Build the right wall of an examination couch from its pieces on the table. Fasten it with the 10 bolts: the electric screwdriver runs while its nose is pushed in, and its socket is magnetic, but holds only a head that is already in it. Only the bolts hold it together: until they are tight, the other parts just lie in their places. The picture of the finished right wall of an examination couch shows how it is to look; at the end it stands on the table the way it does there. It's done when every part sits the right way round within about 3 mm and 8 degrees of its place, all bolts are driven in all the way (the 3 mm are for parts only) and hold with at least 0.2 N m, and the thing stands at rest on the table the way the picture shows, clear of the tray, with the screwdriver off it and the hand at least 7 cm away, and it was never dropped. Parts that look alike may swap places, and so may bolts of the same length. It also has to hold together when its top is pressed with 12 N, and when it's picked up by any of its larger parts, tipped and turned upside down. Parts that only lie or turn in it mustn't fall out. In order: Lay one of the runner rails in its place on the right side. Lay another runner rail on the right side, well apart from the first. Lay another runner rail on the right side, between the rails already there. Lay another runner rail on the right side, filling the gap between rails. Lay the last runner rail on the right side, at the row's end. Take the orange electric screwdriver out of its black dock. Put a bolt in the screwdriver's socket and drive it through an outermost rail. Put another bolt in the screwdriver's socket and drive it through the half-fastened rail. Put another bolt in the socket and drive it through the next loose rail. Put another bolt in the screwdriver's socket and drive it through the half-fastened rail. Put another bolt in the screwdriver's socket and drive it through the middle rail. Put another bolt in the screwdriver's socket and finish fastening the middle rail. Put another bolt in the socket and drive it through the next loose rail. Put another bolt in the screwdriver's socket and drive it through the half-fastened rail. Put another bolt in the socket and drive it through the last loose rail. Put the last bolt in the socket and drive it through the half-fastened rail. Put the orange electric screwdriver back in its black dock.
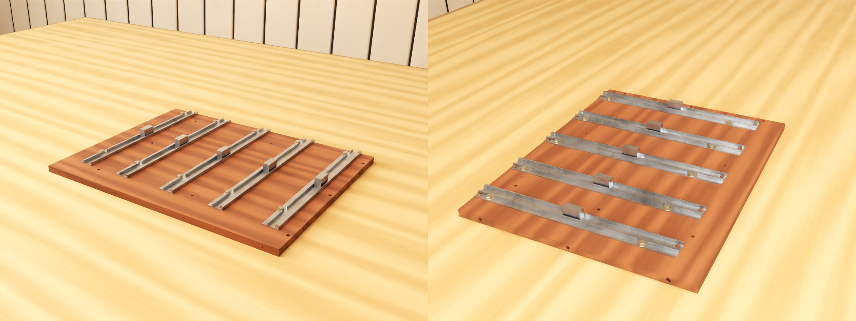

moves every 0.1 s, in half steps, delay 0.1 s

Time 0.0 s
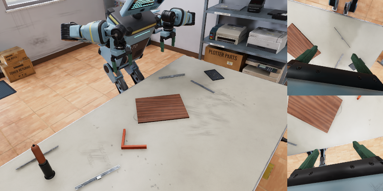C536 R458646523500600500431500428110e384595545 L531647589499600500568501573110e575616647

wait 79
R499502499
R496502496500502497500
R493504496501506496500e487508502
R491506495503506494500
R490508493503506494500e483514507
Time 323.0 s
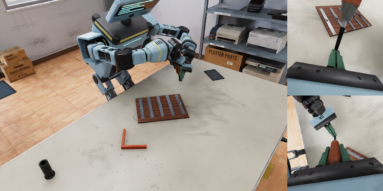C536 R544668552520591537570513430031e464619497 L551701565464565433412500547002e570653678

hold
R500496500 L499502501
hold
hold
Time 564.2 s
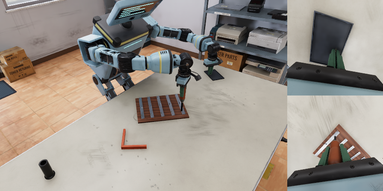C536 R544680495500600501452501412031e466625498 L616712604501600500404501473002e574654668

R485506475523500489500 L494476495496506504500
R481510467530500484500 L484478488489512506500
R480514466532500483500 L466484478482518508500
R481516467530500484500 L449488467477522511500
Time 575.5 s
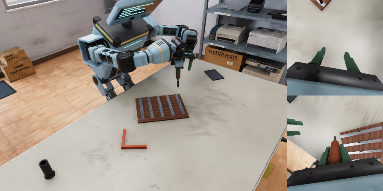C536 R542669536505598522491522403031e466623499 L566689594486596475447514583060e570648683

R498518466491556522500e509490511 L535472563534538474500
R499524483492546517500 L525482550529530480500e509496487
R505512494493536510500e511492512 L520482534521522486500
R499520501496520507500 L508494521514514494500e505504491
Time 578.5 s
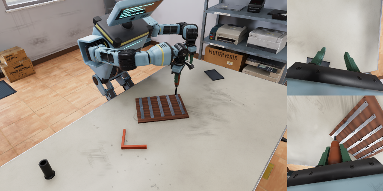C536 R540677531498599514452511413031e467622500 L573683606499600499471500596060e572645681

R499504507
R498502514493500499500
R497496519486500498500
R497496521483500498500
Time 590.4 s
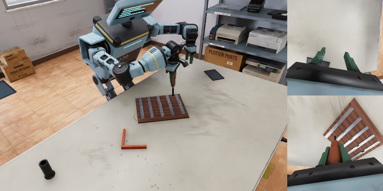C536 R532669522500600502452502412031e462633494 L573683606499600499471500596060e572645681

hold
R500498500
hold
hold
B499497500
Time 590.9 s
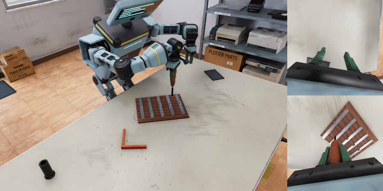C536 R532669522499600501452500412031e462632495 L573683606499600499471500596060e572645681

B498491500
B496484500
B495477500
B494472500
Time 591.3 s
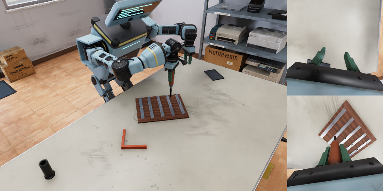C536 R526669518499600500452500412031e457632491 L566683601499600499471500596060e567645677

B493469500
B492468500
B493468500
B493470500
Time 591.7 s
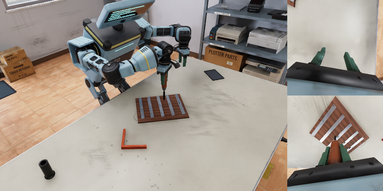C536 R515668510499600501452500412031e445632483 L555683594499600499471500596060e555645669

B494474500
B495480500
R501498501 B497487500
B499494500
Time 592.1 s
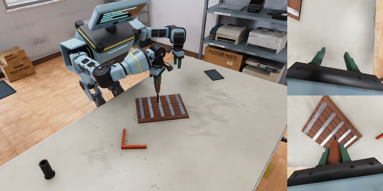C536 R506668505499600501452500412031e437632477 L547683589499600500471500596060e547645664

hold
hold
hold
hold
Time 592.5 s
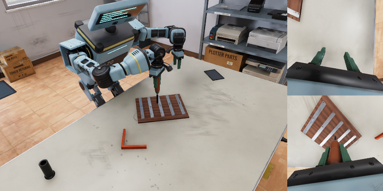C536 R507669505499600501452500412031e437632477 L548683589499600499471500596060e547645664

hold
hold
hold
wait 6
R500488500
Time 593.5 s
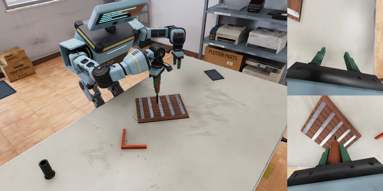C536 R507669505499600501452500412031e437632477 L547683589499600499471500596060e547645664

R500474500e499468501
R497458497e493444499
R491444492e487436496
R473442476e470440486
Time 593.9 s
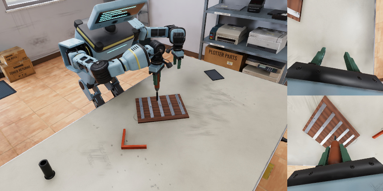C536 R505659503499600501452500412031e435622477 L547684589499600500471500596060e547645664

R450444457e446448470 Le501506499
R432458444
R424478437e424490459
R426476436e414474463
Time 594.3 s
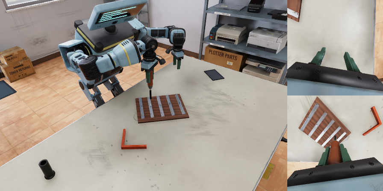C536 R491651491499600501452500412031e421615469 L547683589499600499471501596060e547645664

R422490438
R422494438e415500472
R423496436 Le503502500
R423496436
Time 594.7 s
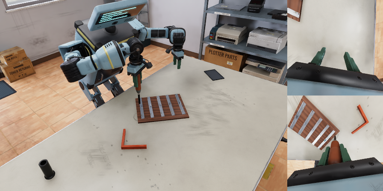C536 R474650477499600501452500412031e402614463 L547683589499600499471500596060e547646664

R423494436
R423502436
R423500436
R423498436
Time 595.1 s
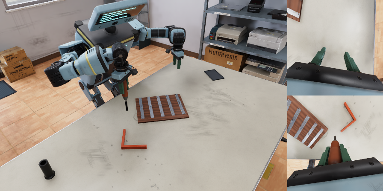C536 R457650463499600501452500412031e385617460 L547683589499600499471500596060e547645664

R423498436e425508503
R423498436
R423498439
R423498439
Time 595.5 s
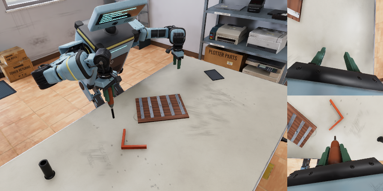C536 R439650449499600501452500412031e369620461 L547683589499600499471500596060e547646664

R423498436
R420498436499500499500e444506514
R420498439
R422498438
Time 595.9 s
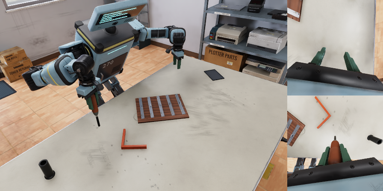C536 R424650436500600500452500412031e357622464 L547683589499600499471500596060e547646664

R423498436
R424498435
R426498436
R426500436
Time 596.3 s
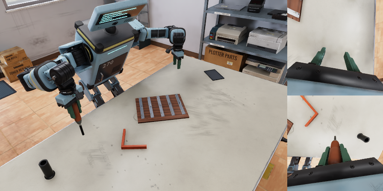C536 R407650422500600501452501412031e351624466 L547683589499600499471500596060e547646664

R423500436e486496506
R423498436
R424498435
R427500437
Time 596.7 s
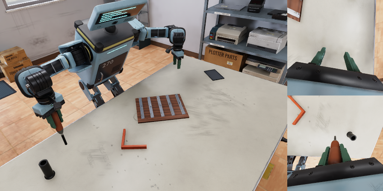C536 R390650408500600501452501412031e349624466 L547683589499600499471500596060e547645664

R430498440
R438498447
R448498456
R461498465
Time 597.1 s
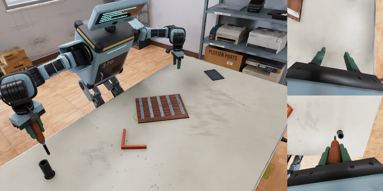C536 R376651396500600501452501412031e354622465 L547683589499600499471500596060e547645664

R473496473
R485496484
hold
R501498499
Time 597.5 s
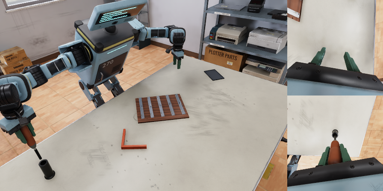C536 R372650392500600500452500412031e357621464 L547683589499600499471500596060e547645664

hold
hold
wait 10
R500504500
R501516501
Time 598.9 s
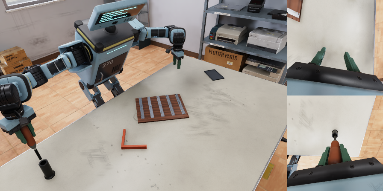C536 R372650392500600500452500412031e357621464 L547683589499600499471500596060e547645664

R500532503
R500546503
R500558503
R501568501e474520508
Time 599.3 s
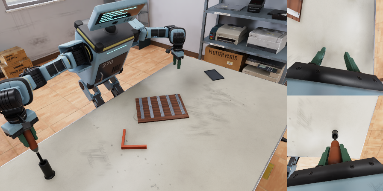C536 R372659393500600500452500412031e353626465 L547683589499600499471500596060e547645664

R500570500 Le500504500
R500562500e483516507
R499548501
R501530501
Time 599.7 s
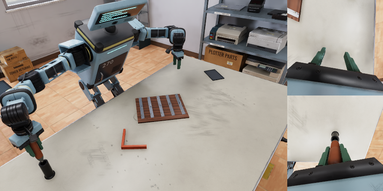C536 R372674393500600500452500412031e350629466 L547683589499600500471500596060e547645664

R499522501
hold
hold
hold
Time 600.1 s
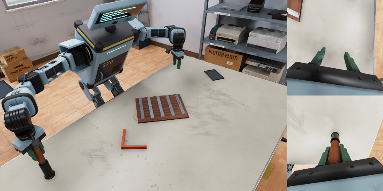C536 R372678393500600500452500412031e349630466 L547683589499600499471500596060e547645664

hold
R500500500
R500504500
R500506500
R500508500
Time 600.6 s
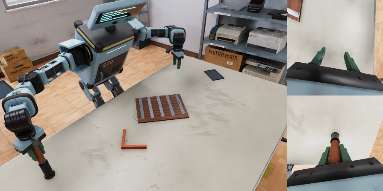C536 R372679393500600500452500412031e349630466 L547683589499600499471500596060e547645664

R500508500
R500506500
R500498500
hold
hold
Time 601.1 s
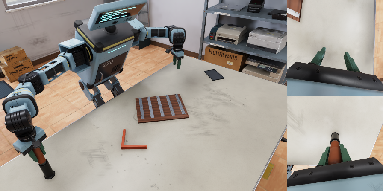C536 R372680393500600500452500412031e349631466 L547683589499600499471500596060e547645664

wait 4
R501500501499500501525
hold
hold
hold
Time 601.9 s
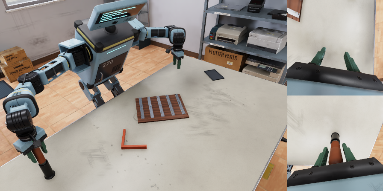C536 R372680393499600500452499412056e349631466 L547683589499600499471500596060e547645664

R499494499
R499480501
R500466500
R500454500
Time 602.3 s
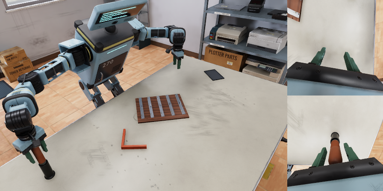C536 R372677393499600500452499412056e349630466 L547683589499600499471500596060e547645664

R501442501
R501430501
R500430500500500500500
R500440500
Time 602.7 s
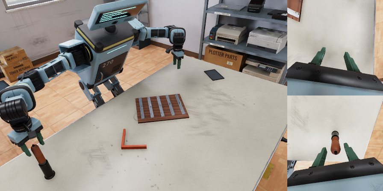C536 R372663393500600499452499412056e352626465 L547683589499600499471500596060e547645664

R500456500
R501468499
R499480499
R500490500
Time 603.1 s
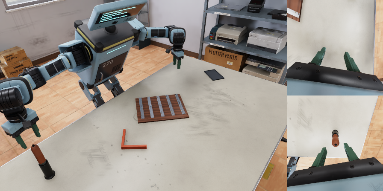C536 R372654393500600499452499412056e355623464 L547683589499600499471500596060e547645664

hold
hold
hold
hold
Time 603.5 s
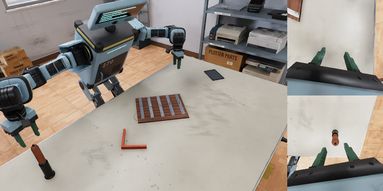C536 R372653393500600500452499412056e355623464 L547683589499600499471500596060e547645664

hold
hold
hold
hold
